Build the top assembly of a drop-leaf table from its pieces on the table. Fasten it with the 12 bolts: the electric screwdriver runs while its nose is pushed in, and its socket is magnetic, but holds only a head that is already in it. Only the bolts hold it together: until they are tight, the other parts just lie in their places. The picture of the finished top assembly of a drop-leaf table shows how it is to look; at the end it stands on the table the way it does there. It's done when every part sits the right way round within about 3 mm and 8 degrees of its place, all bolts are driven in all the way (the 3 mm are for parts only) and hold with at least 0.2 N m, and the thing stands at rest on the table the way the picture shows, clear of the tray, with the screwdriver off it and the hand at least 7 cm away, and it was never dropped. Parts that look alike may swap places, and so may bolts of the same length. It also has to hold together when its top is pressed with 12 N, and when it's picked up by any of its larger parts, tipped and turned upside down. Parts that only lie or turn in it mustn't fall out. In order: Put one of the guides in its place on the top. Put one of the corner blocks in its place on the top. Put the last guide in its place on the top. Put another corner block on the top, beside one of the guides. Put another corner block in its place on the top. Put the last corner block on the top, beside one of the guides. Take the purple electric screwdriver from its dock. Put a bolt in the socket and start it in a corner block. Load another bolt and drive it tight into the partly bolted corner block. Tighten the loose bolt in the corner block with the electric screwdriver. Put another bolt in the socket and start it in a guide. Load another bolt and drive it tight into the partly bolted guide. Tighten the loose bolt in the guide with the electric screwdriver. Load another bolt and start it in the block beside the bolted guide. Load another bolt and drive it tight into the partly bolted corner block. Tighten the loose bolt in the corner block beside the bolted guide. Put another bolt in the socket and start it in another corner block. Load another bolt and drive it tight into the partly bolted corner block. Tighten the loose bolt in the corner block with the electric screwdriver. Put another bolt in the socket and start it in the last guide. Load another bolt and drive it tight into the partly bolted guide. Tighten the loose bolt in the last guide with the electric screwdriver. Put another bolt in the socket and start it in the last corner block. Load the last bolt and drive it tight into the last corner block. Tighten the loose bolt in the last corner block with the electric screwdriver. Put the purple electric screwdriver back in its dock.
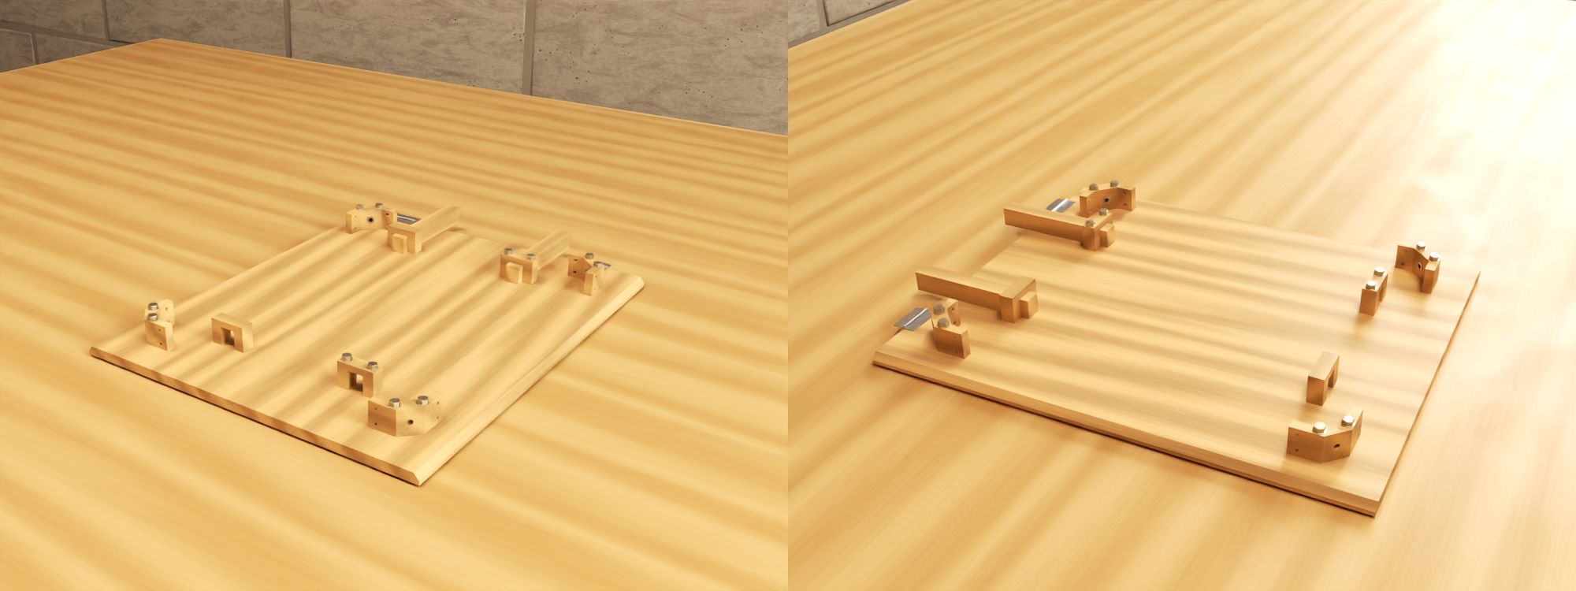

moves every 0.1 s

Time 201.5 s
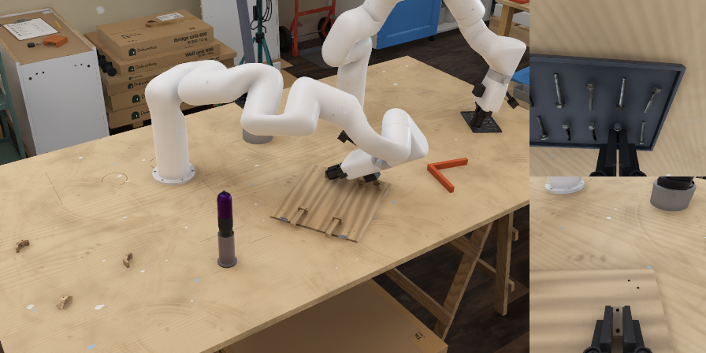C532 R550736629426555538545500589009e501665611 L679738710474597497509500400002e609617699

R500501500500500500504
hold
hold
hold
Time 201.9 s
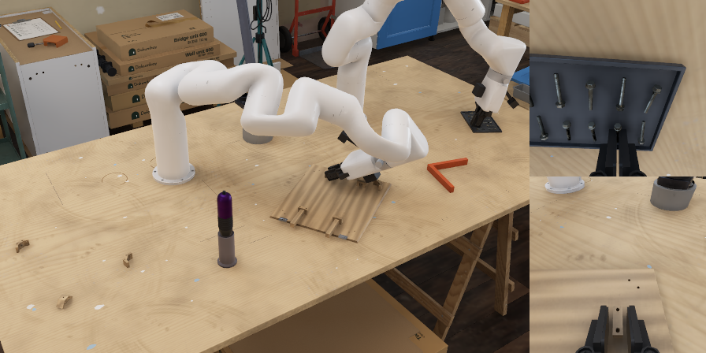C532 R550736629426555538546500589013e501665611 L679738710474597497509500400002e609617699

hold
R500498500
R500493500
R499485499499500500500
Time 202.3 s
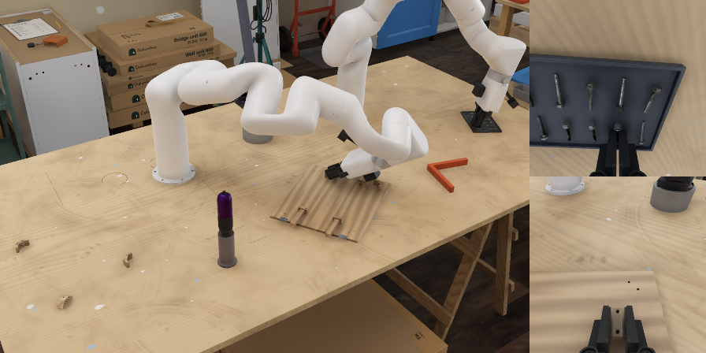C532 R550734629426555538545501589013e501665611 L679738710474597497509500400002e609617699

R493477495496502500500
R485472490492505500500
R475470482487509500500
R467471477483512500540e462437487 L500501500
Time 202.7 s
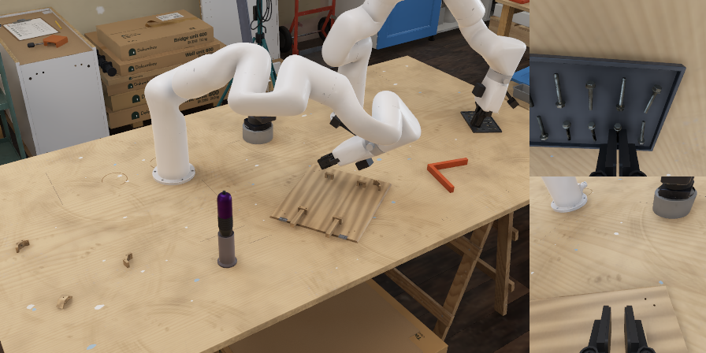C532 R542723624428560536553513584013e494649605 L679738710474597497509500400002e609617699

R463472473481514500540
R462471473481515500540
R461473472481516500540
R460475471481517500533
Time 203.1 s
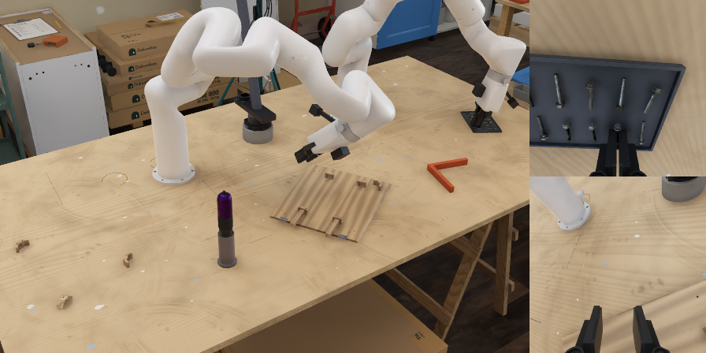C532 R526711613436569533569534564035e475625606 L679738710474597497509500400002e609617699

R459478469481518500500
R458482469481519500500
R457485470480519499500
R457491472481519499500
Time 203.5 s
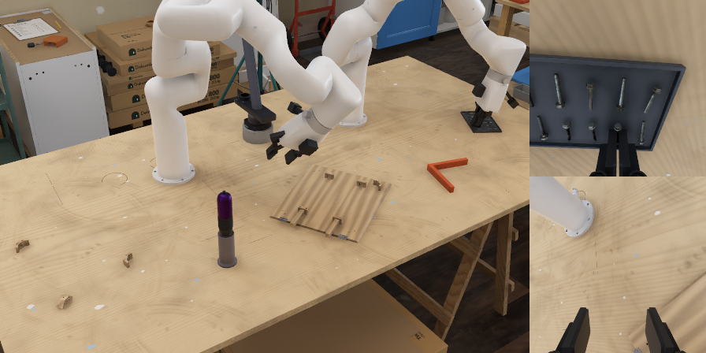C532 R508705601444578528582548531054e457610617 L679738710474597497509500400002e609617699

R455494470481521498500
R455496469482522498500
R455497469483522498500
R455498467483523497500
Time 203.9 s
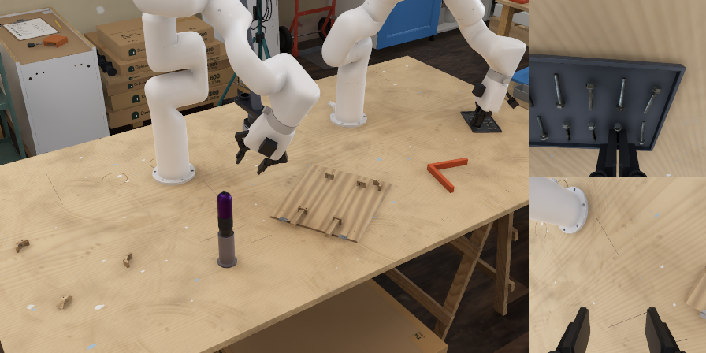C532 R489703588455586524587549491054e444603632 L679738710474597497509500400002e609617699

R456499468484523497500
R457499468485523497500
R455500468485524496500
R457502470486524496500
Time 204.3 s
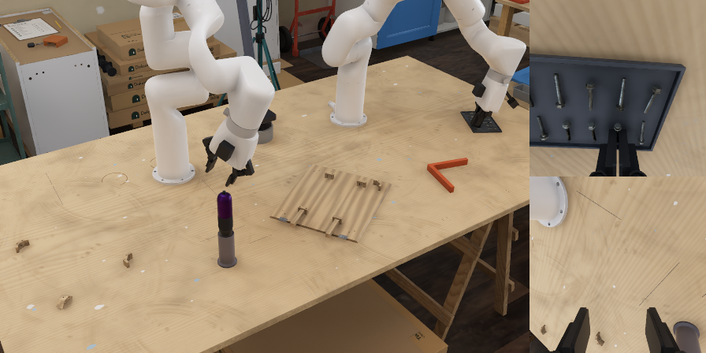C532 R470703575466592518579538452054e437602643 L679738710474597497509500400002e609617699

R456504469487524496500
R455507468488524495500
R455509468488525495500
R456513469489525495500
